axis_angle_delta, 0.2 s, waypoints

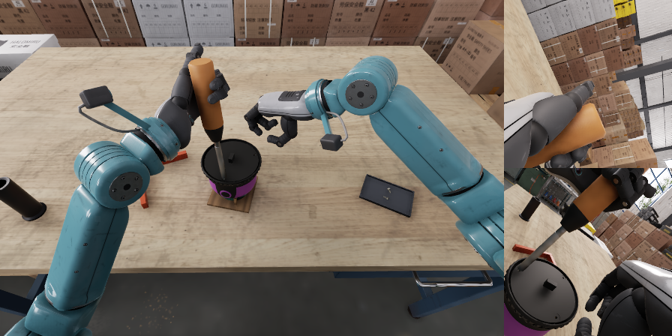R 565 -25 147, 13 23 -96, 48 83 27, 3, tips 17 34 107, 18 61 108, 6 43 74. L 530 20 310, 23 -90 37, -95 -12 30, 0, tips 65 -96 78, 20 -28 81, 5 -27 69. Base. Head 0 50. Camera 186 0 501, 64 0 -77, 0 -100 0

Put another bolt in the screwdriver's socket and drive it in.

right position: 0.0 0.0 0.0; gripper: 0.4; thumb: 0.0 0.0 0.0; index: 0.0 0.0 0.0; middle: 0.0 0.0 0.0
left position: 2.3 1.3 -0.4; rotation: -0.49 0.87 0.00 7.7; thumb: 0.0 0.1 0.2; index: 0.1 -0.1 -1.1; middle: 0.0 -0.4 -0.9
